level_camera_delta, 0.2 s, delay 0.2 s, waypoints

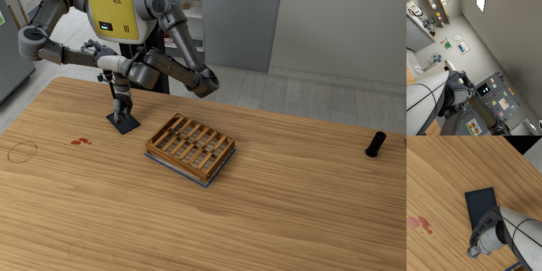R -377 997 1010, -15 58 -80, 6 81 58, 0, tips 19 44 123, 20 55 124, 7 48 68, -11 46 60. L -386 640 1075, -42 -17 89, 89 13 44, 0, tips 25 -82 120, 25 -85 101, 5 -35 63, -13 -33 58. Base. Camera 1816, -1 73 68, 100 1 0

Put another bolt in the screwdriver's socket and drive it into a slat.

R509471481459541450500t502507497i501495497m500499501r500498502 L486506513500501500500t503487489i500507499m500496498r500498497 B500499500
